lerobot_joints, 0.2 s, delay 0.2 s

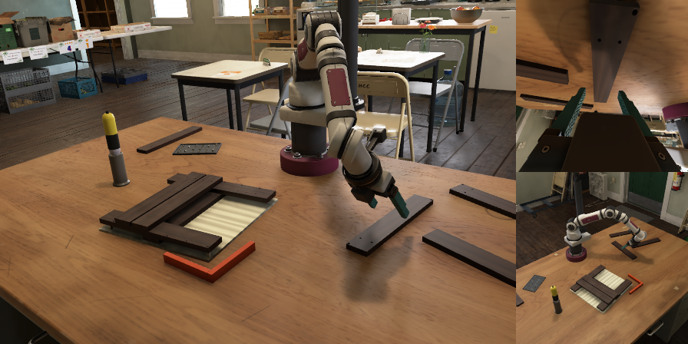R joints -40 61 71 0 95 5, 233 341 56, -64 7 -77, -12 -99 0, 62. Camera 1049 673 506, -71 -59 -38, -62 78 -7
{"j1.pos": -39.8, "j2.pos": 61.1, "j3.pos": 71.0, "j4.pos": -0.4, "j5.pos": 94.6, "j6.pos": 4.8, "grip.pos": 77}

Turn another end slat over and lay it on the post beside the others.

{"j1.pos": -39.6, "j2.pos": 64.3, "j3.pos": 70.8, "j4.pos": 1.2, "j5.pos": 91.3, "j6.pos": 4.6, "grip.pos": 77}
